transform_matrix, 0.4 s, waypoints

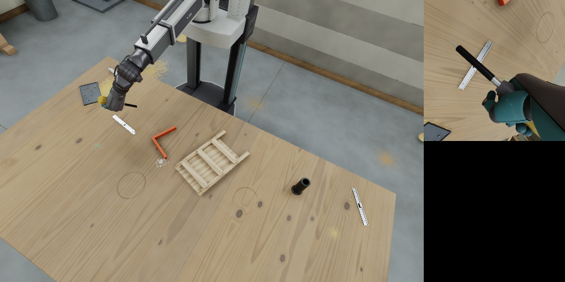R 718 -81 133, 8 -85 -53, 61 46 -65, 0, tips 36 66 101, 19 32 73, 5 28 74, -8 26 68, -20 27 68. Base. Camera 1124 621 943, -50 -21 -84, -49 87 7
matrix: -0.789 0.610 0.078 0.718 0.270 0.458 -0.847 -0.081 -0.552 -0.647 -0.526 0.133; gripper: 0.000; thumb: 0.036 0.066 0.101; index: 0.019 0.032 0.073; middle: 0.005 0.028 0.074; ring: -0.008 0.026 0.068; little: -0.020 0.027 0.068
base: 0.000 0.000 0.000

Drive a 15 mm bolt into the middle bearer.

matrix: -0.734 0.616 0.288 0.722 0.160 0.569 -0.807 0.019 -0.660 -0.546 -0.516 0.144; thumb: 0.034 0.067 0.101; index: 0.019 0.031 0.068; ring: -0.008 0.028 0.057; little: -0.017 0.028 0.052
